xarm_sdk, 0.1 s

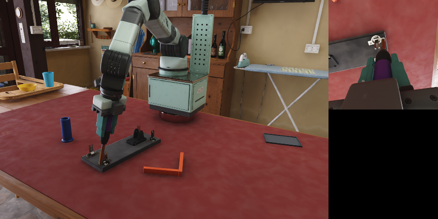R 601 51 914, 4 -21 -98, 99 -14 7, 30. Camera 1125 572 1240, -82 -47 -33, -51 86 2
arm.set_servo_cartesian([601.2, 50.9, 913.7, 175.6, 11.7, 81.1])
arm.set_gripper_position(270)

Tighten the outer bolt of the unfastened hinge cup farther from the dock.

arm.set_servo_cartesian([600.7, 49.2, 911.7, 176.1, 11.2, 81.1])
arm.set_gripper_position(4)
